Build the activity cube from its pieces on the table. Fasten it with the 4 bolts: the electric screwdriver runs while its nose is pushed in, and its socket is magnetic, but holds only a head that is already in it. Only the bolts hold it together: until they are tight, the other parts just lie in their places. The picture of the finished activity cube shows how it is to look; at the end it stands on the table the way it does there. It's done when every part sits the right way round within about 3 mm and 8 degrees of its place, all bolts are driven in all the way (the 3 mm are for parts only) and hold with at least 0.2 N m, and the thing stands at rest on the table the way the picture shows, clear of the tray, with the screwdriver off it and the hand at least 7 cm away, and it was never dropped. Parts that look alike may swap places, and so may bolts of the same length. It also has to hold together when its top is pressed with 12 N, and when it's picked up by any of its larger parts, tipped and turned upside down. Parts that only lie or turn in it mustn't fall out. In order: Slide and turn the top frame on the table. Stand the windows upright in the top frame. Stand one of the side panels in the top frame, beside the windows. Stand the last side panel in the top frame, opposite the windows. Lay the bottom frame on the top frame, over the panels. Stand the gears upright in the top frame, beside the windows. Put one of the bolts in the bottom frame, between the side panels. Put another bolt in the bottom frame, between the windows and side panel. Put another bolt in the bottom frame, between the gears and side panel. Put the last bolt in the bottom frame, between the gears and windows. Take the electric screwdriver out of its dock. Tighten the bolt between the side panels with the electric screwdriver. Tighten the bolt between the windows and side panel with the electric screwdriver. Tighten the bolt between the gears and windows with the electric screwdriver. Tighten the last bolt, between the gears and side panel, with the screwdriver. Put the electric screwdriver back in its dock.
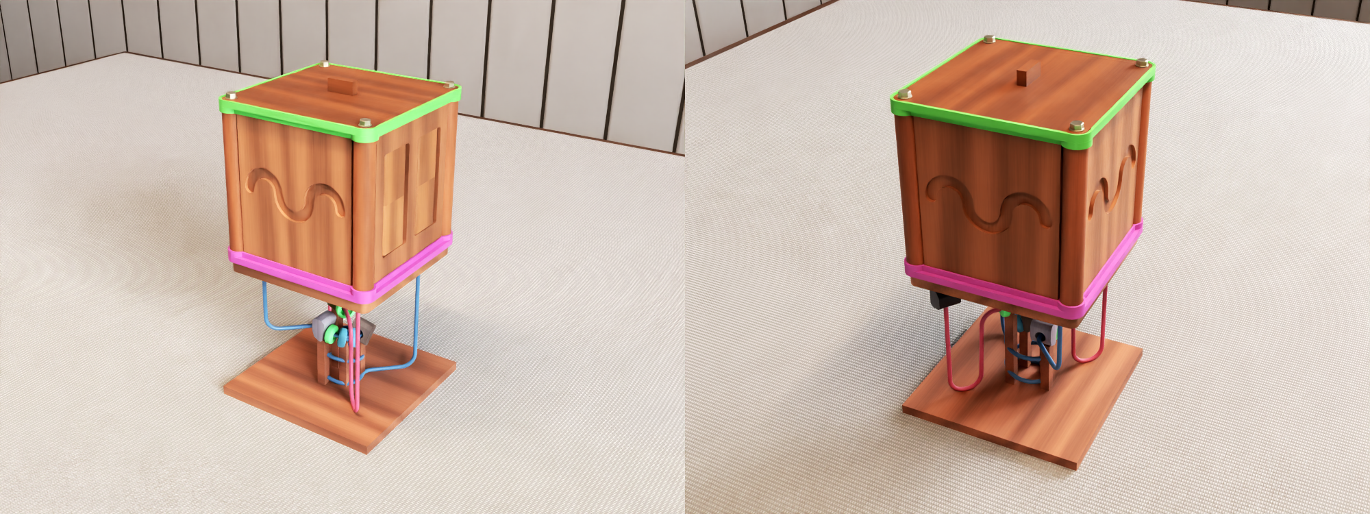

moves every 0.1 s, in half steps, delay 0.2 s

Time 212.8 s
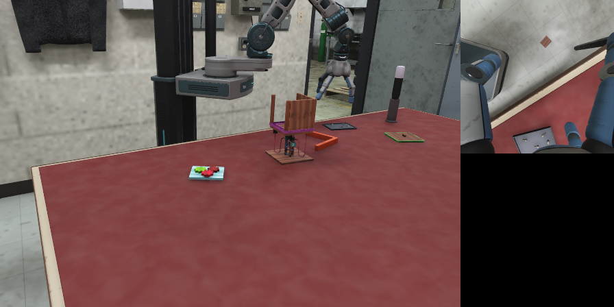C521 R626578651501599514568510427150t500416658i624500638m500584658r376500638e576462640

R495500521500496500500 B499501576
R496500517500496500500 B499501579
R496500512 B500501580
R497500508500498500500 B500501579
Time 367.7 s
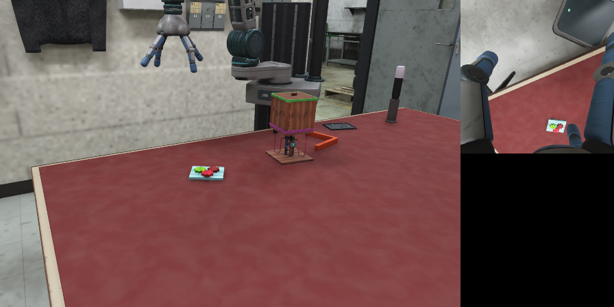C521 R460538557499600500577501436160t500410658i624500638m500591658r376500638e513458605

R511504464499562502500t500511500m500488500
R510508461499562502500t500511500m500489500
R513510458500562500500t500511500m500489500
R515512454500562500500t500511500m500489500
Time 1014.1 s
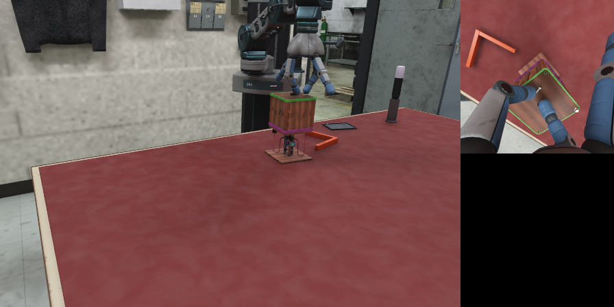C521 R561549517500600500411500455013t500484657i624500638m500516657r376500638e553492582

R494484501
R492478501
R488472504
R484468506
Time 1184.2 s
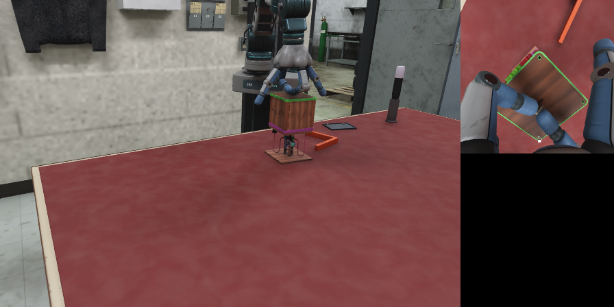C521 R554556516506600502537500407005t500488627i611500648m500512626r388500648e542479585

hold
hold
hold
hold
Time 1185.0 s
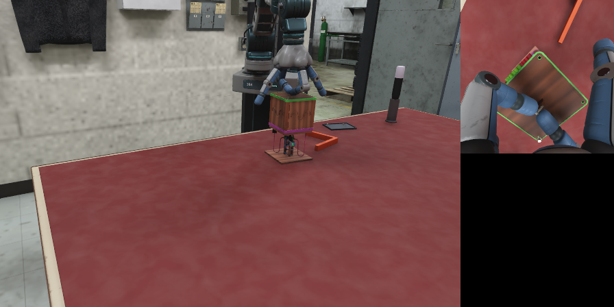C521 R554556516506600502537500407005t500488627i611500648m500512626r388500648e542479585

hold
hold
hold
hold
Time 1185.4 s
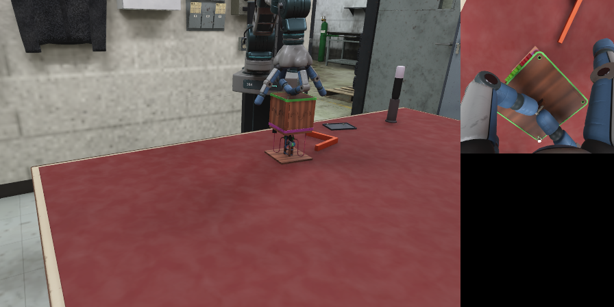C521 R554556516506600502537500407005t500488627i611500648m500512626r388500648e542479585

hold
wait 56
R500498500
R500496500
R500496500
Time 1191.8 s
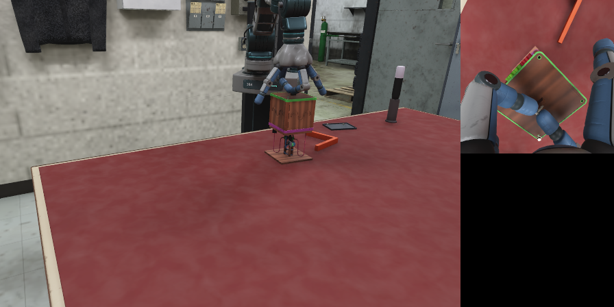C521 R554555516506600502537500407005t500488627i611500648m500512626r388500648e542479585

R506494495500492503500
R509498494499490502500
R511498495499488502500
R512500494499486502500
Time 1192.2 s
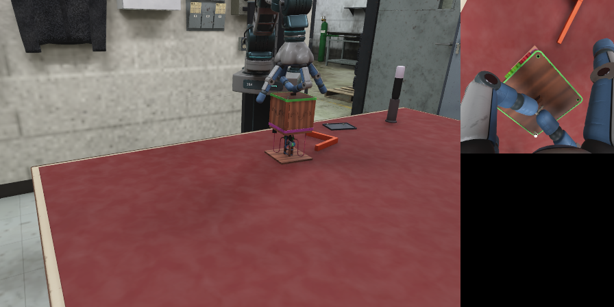C521 R555554515506600502541499409005t500488627i611500648m500512626r388500648e542479585

R513500492498486503500
R512500494498486503500
R512500494498486503500
R510502492497488505500
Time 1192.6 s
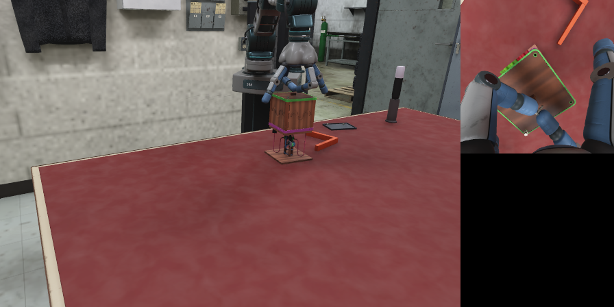C521 R557554514504600501550499413005t500488627i611500648m500512626r388500648e544481584

R512502494495488507500
R512500494493486507500
R512500494493486507500
R509500494494488508500
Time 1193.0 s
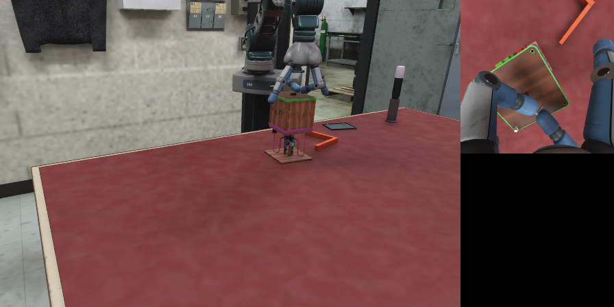C521 R560554512500600499558499419005t500488627i611500648m500512626r388500648e547482584

R512502494494488508500
R509502494494490508500
R505500496494494508500
R504500498493496510500
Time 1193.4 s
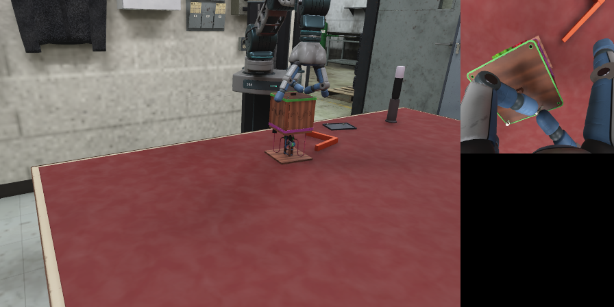C521 R562555511496600494566499425005t500488627i611500648m500512626r388500648e552481585

R506500499490496510500
R503498500490498510500
R498496499491500509500
R498498499491500509500
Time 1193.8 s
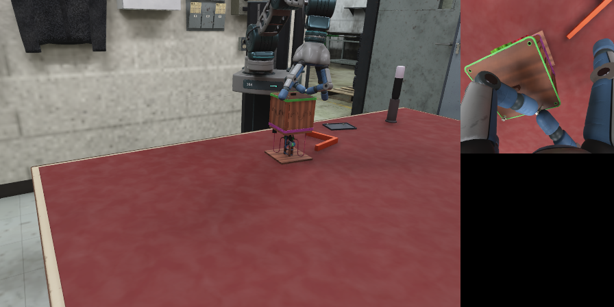C521 R563555510490599489569499428005t500488627i611500648m500512626r388500648e556480586

R500500500490500510500
R500498500490500510500
R502498501493500510500
R499498502493500510500
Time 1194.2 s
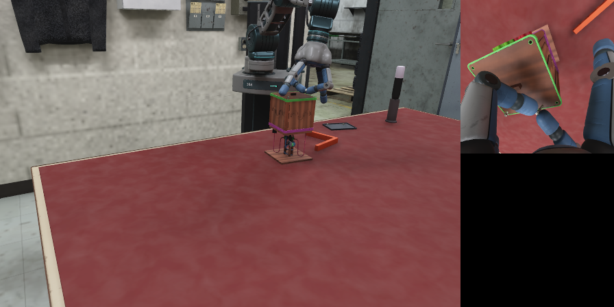C521 R562554510484597483570499428005t500488627i611500648m500512626r388500648e558478589

R500498500490500510500
R497498500490500510500
R500498500491500509500
R500500500491502509500
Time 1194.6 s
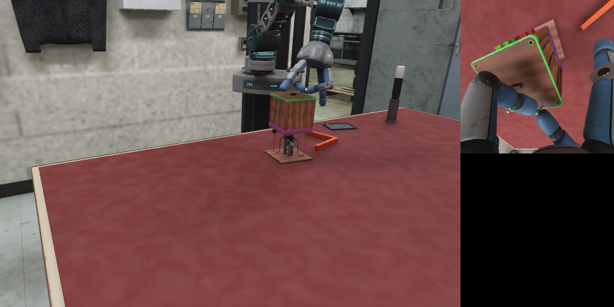C521 R562554509476594476570500428005t500488627i611500648m500512626r388500648e561476591

R500498500491502509500
R500498500491500509500
R500498500491500509500
R500498500490500510500
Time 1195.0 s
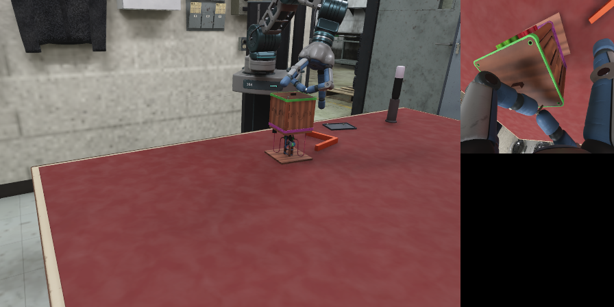C521 R561553509470591471569500428005t500488627i611500648m500512626r388500648e564476592

R502498501490500510500
R500498500491500509500
R497498500491500509500
R498498499491500509500
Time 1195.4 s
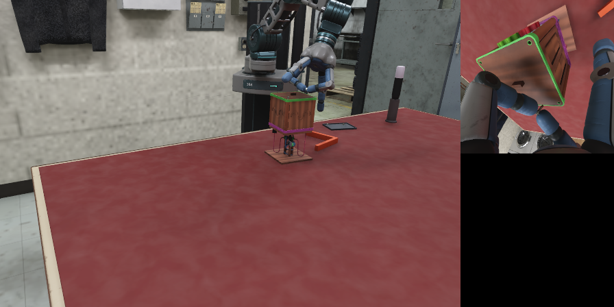C521 R562553509464586465570500428005t500488627i611500648m500512626r388500648e566475594

R502498501490500510500
R502500501490500510500
R500498500491500509500
R500498500491500509500
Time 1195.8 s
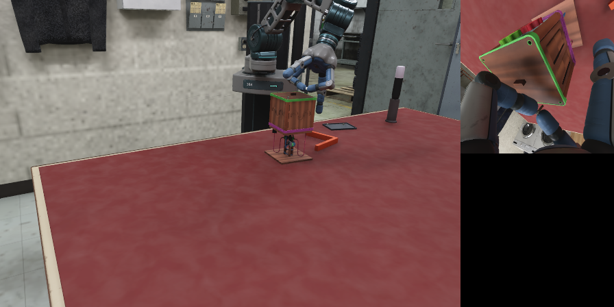C521 R561552509458581459570500428005t500488627i611500648m500512626r388500648e568475595

R500498500491500509500
R502498501491500509500
R500498500490500510500
R500498500490500510500
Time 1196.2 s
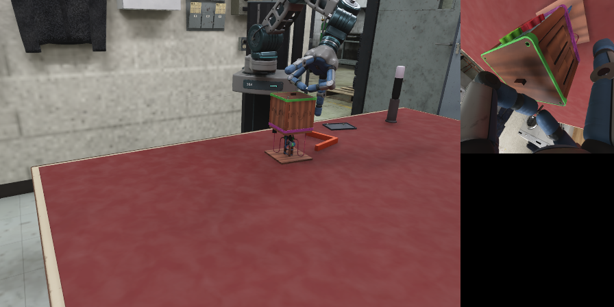C521 R561552509453576454570500428005t500488627i611500648m500512626r388500648e571475596

R500498500493500510500
R503498500494500508500
R506500499493500507500
R506500499493500507500
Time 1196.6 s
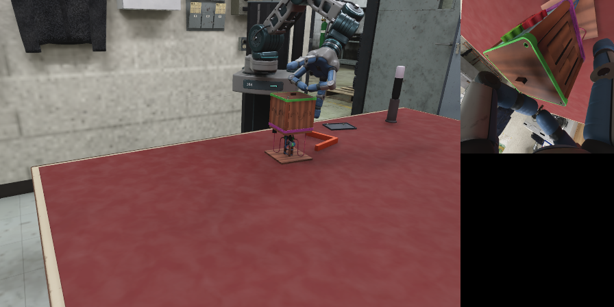C521 R561551509448569450570500428005t500488627i611500648m500512626r388500648e574476597

R507498497493500507500
R508498496493500507500
R510500497494500505500
R508498499494500505500
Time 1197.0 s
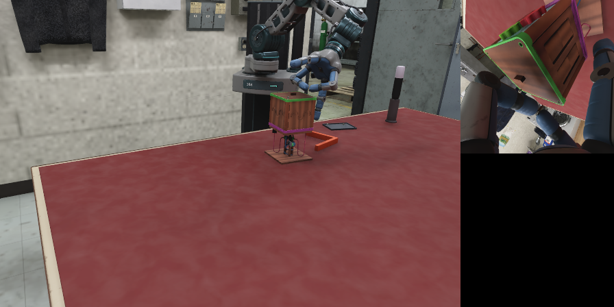C521 R562551508445564446570500428005t500488627i611500648m500512626r388500648e577478597

R508498499494500505500
R508500499495500507500
R507500497495500507500
R505498496495500504500
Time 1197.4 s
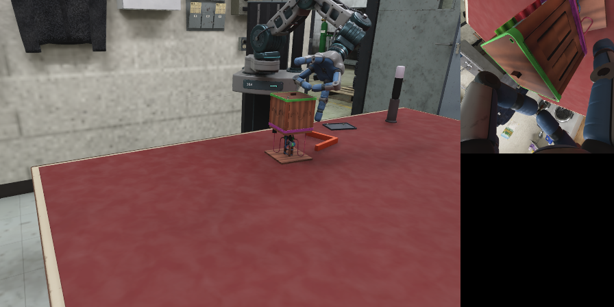C521 R564550507442559443570500428005t500488627i611500648m500512626r388500648e581480596

R504498498496500502500
R503500500498500503500
hold
hold
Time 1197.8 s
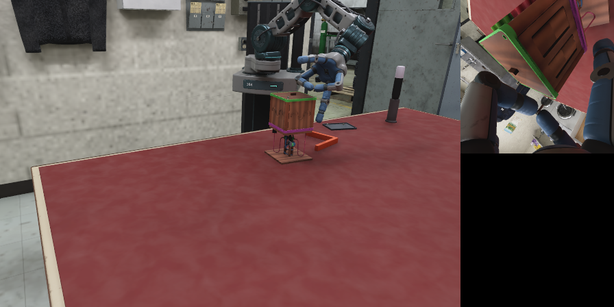C521 R565550507440555442570500428005t500488627i611500648m500512626r388500648e583482596

hold
hold
hold
hold
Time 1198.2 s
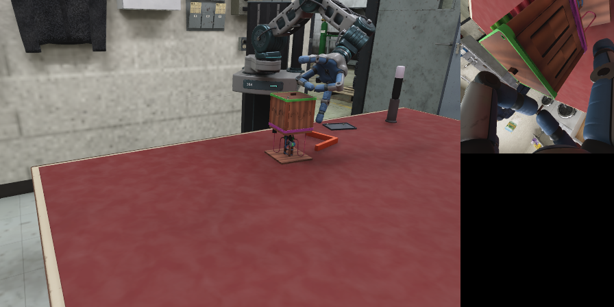C521 R565550507440554441570500428005t500488627i611500648m500512626r388500648e584482596

hold
hold
hold
hold
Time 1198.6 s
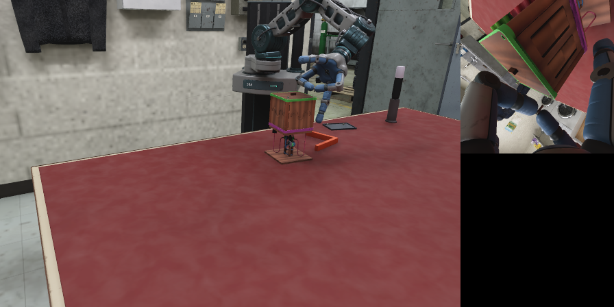C521 R565550507440554441570500428005t500488627i611500648m500512626r388500648e584482596

hold
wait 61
R502502501
R503506500499500502500
R503508500
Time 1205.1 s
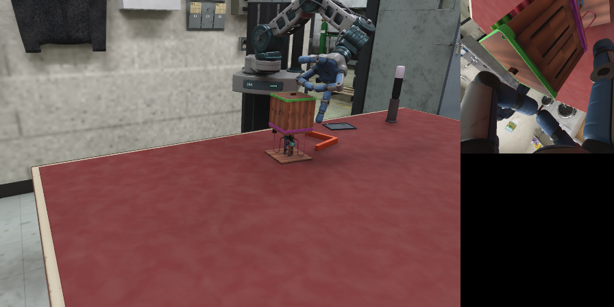C521 R565550507440554441570500428005t500488627i611500648m500512626r388500648e584482596

R500508500
R500508500
R500510500
R500508500501498498500
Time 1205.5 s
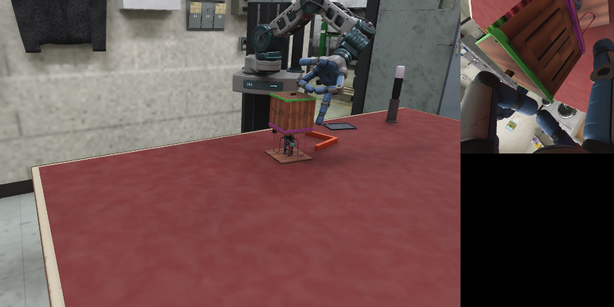C521 R566552507439553441570501428005t500488627i611500648m500512626r388500648e585484595

R499506502502498497500
hold
hold
hold
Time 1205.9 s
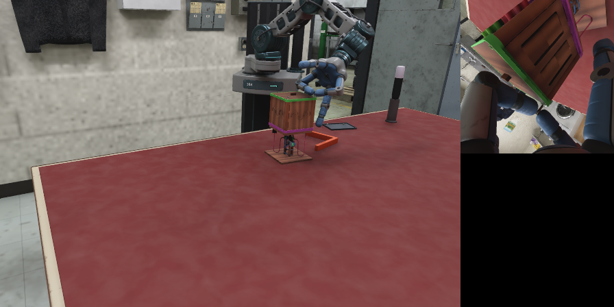C521 R566553507440555441570500429005t500488627i611500648m500512626r388500648e584484595

hold
hold
hold
Re508496499
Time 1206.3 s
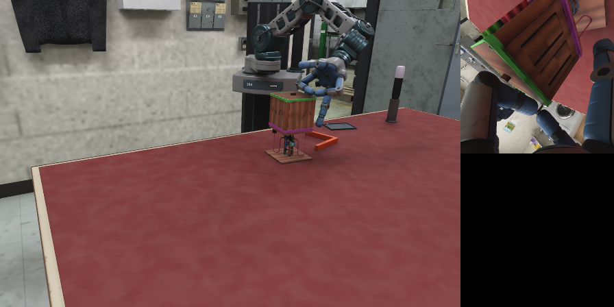C521 R566553507441555441570500429005t500488627i611500648m500512626r388500648e584483595

hold
R500500500
hold
hold
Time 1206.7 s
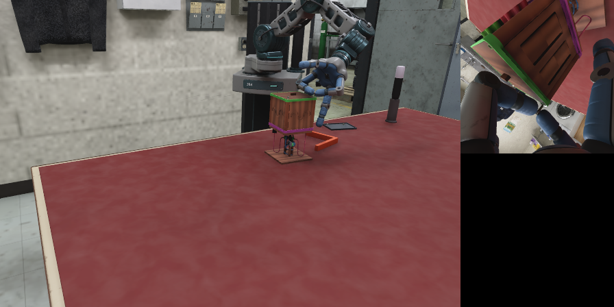C521 R566553507440555441570500429005t500488627i611500648m500512626r388500648e585483595

hold
hold
hold
R500500500
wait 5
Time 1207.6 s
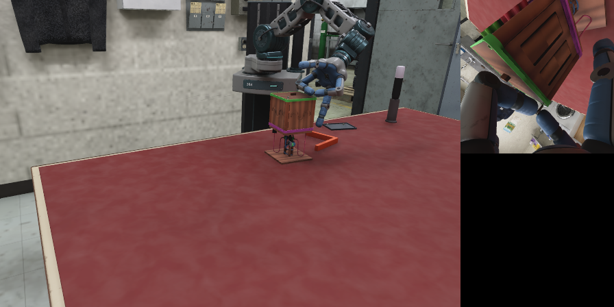C521 R566553507441555441570500429005t500488627i611500648m500512626r388500648e585483595

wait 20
R498502499500498500500
R500504497
R498502499500498500500
R500500500
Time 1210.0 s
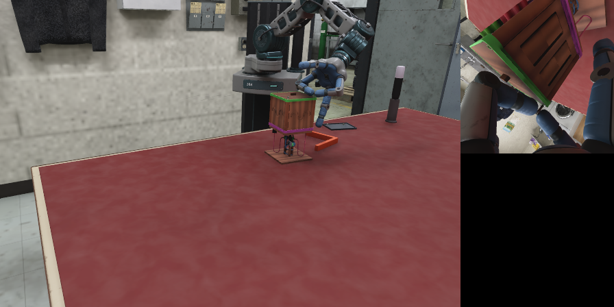C521 R566554506441555441571500430005t500488627i611500648m500512626r388500648e584483595

hold
hold
hold
hold
hold
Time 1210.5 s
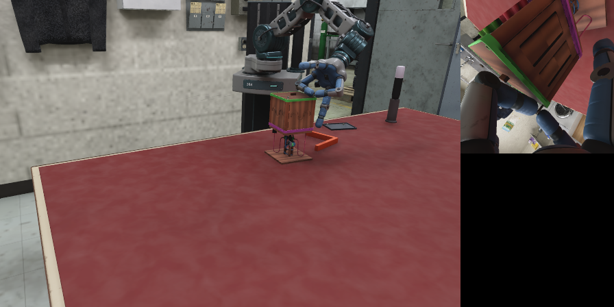C521 R566554506441555440571500430005t500488627i611500648m500512626r388500648e584483595

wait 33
R498502499501500498500
R498502499502502497500
hold
Rm500499500
hold
Rt500501500
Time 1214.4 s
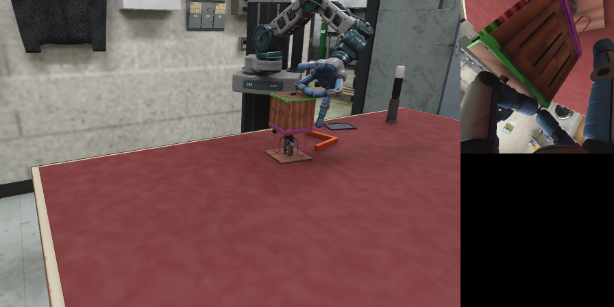C521 R565554506442556441571500429004t500488627i611500648m500512626r388500648e584483595

hold
hold
Ri501500500m500499500
Ri501500499r499500500
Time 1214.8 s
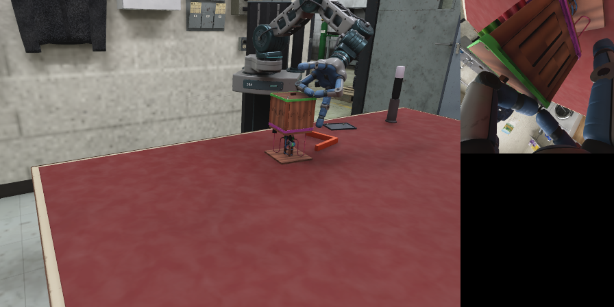C521 R566554506442556441571500429003t500489627i611500648m500511626r388500648e584483595

Ri502500499r498500499
Ri505500496r497500498
Ri507500495r495500496
Ri506500495r494500495
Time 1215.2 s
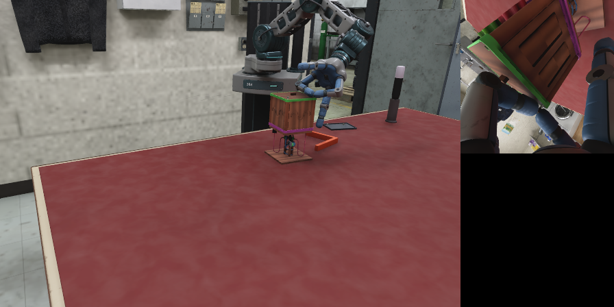C521 R566554506442556441571500429002t500489627i613500647m500510626r387500647e584483595

Ri504500496
Rm500501501r496500496
Ri502500498
hold
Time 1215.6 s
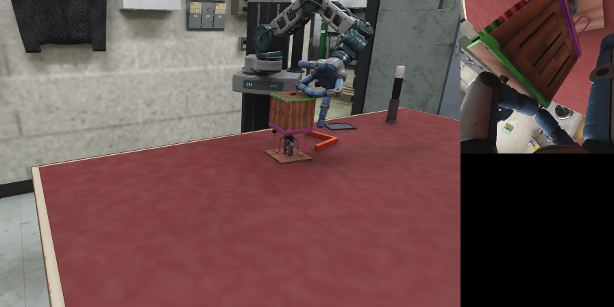C521 R566554506442556441571500429002t500489627i620500642m500510626r381500643e584483595

Rt500499500r499500499
Ri501500499
Rr499500499
Rr501500500
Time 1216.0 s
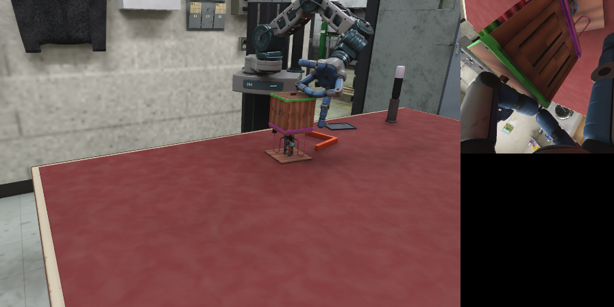C521 R566554506442556441571500429003t500489627i621500641m500511627r378500640e584483595

hold
Rr500500501
hold
hold
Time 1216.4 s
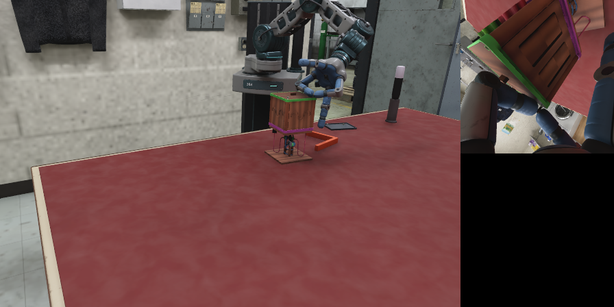C521 R566554506442556441571500429004t500488627i622500640m500511627r379500640e584483595

hold
Rr499500499
hold
hold
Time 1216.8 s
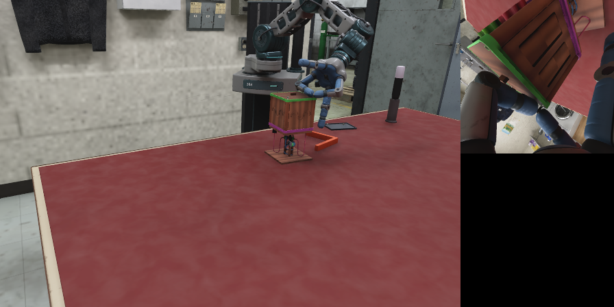C521 R566554506442556441571500429004t500488627i622500640m500511627r378500640e584483595

hold
hold
hold
hold
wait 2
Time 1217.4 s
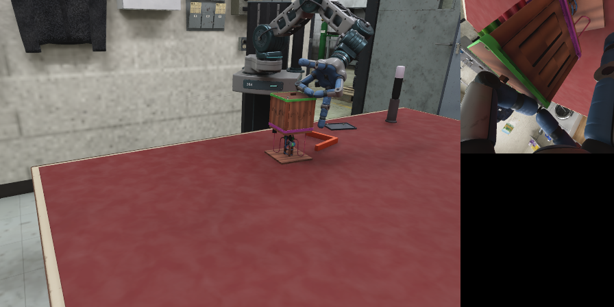C521 R566554506442556441571500429004t500488627i622500640m500511627r378500640e584483595

hold
hold
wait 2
Rt500501500i499500501
Ri498500502m500500499r501500500
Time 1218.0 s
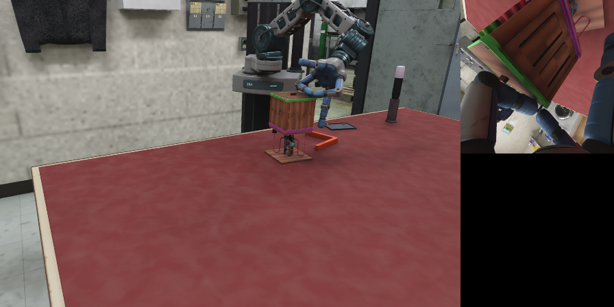C521 R566554506442556441571500429004t500488627i622500640m500511627r378500640e584483595

Rr501500501
Ri499500500r502500502
Rr502500502
Ri501500499r501500501
